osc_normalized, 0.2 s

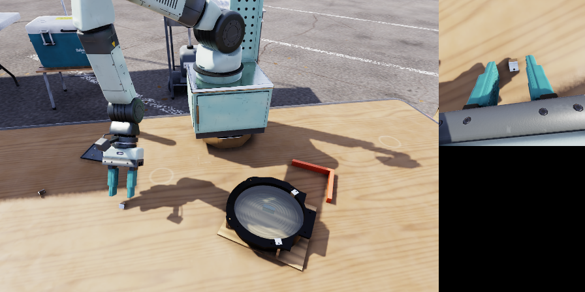R 286 -347 42, 57 -16 -81, -28 -96 -1, 40. Camera 814 -186 591, -77 16 -62, 18 98 2

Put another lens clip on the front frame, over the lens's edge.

[0.005, -0.001, -0.010, -0.003, 0.005, -0.042, 0.15]
